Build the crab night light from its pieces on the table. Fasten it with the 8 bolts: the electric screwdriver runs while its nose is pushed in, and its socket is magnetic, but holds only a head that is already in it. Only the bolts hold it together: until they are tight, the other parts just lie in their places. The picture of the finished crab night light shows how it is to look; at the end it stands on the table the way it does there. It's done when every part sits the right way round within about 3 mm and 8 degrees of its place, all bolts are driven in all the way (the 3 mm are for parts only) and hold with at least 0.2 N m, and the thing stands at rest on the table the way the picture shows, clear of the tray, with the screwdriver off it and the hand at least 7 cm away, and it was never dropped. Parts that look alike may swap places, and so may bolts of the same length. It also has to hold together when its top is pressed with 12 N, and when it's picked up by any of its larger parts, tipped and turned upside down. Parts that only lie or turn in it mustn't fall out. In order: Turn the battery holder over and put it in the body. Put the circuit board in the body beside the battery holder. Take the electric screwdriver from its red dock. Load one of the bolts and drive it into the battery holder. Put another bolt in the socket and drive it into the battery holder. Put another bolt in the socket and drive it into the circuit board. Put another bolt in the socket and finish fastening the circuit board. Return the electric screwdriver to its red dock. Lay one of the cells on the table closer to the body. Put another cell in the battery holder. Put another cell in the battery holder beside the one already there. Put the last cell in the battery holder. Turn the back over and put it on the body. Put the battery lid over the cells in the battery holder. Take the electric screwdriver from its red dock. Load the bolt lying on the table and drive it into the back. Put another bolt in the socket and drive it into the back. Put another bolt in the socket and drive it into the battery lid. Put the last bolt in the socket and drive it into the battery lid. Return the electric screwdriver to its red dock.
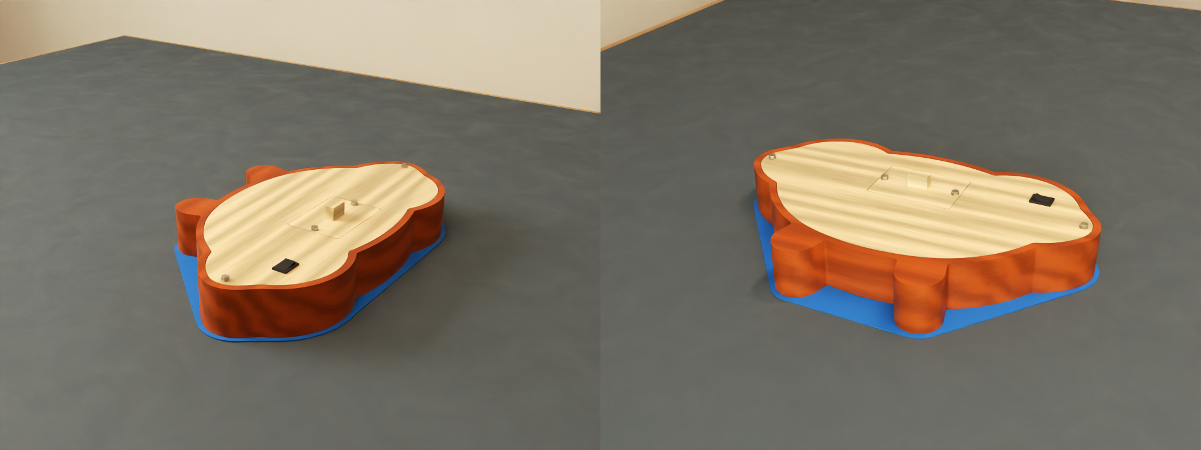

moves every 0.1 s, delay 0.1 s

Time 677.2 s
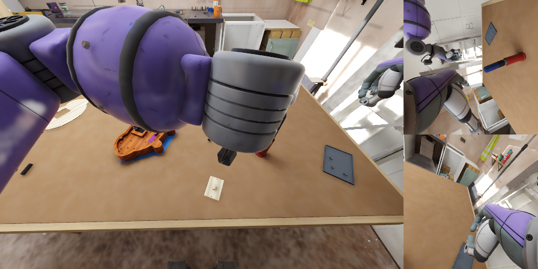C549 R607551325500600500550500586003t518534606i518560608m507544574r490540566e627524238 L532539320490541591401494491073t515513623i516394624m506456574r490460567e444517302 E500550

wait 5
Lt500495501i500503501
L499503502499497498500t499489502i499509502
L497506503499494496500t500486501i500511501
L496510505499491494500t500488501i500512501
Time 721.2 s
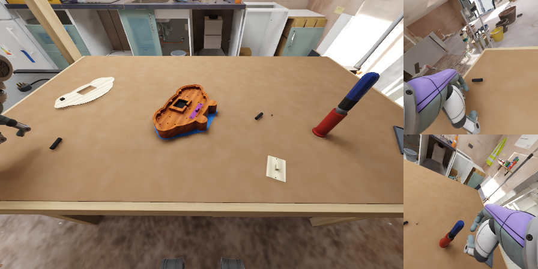C550 R605530319500600500551500586003t518534606i518560608m507544574r490540566e621529246 L358586313500600500545500589033t515486609i516420610m506456574r490460566e382529262 E500550

Re500501501 L523498510500482500500e514491520
L522498510500483499500e514492519
L522498510500483499500
L522498510500483500500
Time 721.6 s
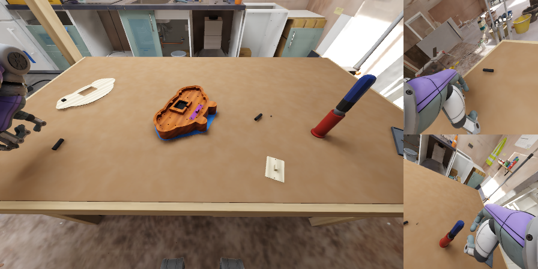C550 R604527321500600500549500587003t518534606i518560608m507544574r490540566e622526249 L367582315500600500518500598033t515486609i516420610m506456574r490460566e388523268 E500550

L520501509499486500500e514491517
Re500503503 L515506507499491499500e515485515
L507510503500494499500e511489510
L501512501
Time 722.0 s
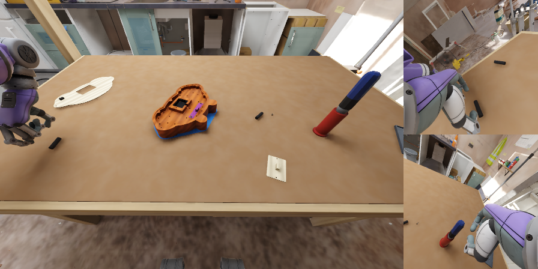C551 R604530318500600500551500586003t518534606i518560608m507544574r490540566e621530247 L375585320500600499503501600033t515486609i516420610m506456574r490460566e394521277 E500550

L500513499
hold
L500502500
hold
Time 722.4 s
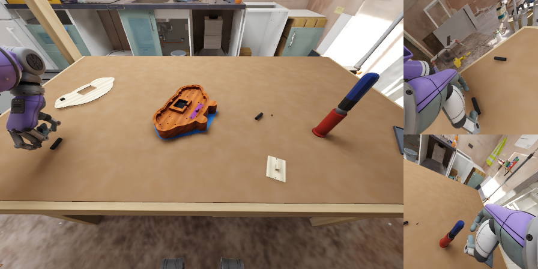C550 R605530319500600500551500586003t518534606i518560608m507544574r490540566e621529246 L376590320500600500500500600033t515486609i516420610m506456574r490460566e395522279 E500550

hold
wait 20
L500504500
L500510500
L500513500
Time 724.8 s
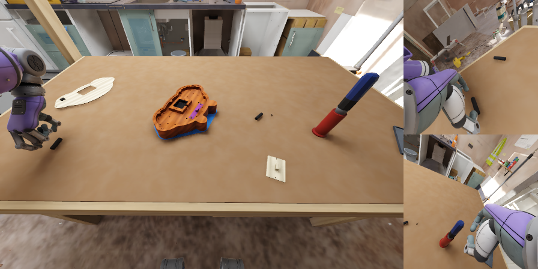C550 R605530319500600500551500586003t518534606i518560608m507544574r490540566e621529246 L376592320500600500500500600033t515486609i516420610m506456574r490460566e395523279 E500550

L500512500
L500510500
L500509500
L499506500
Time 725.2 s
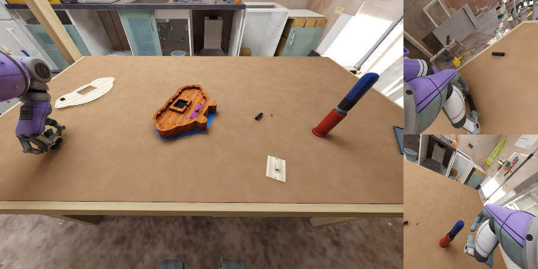C550 R605530319500600500551500586003t518534606i518560608m507544574r490540566e621529246 L376597320500600499500501600033t515486609i516420610m506456574r490460566e396526280 E500550

hold
L500500500
Lt500498498i500501497
Lt501495498i501504498
Lt501495498i501505498
Lt501496499i501504500
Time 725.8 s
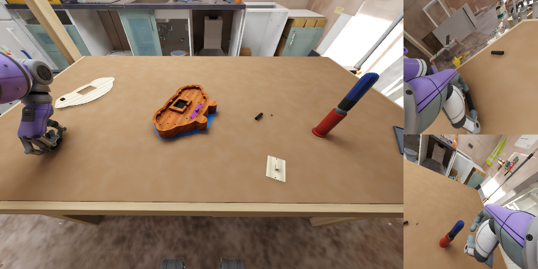C550 R605530319500600500551500586003t518534606i518560608m507544574r490540566e621529246 L375598320500600500500500600030t515484607i516422608m506456574r490460566e396527280 E500550

Lt501495500i501505500
Li500505500
Li500505500
Lt500501499i500501499
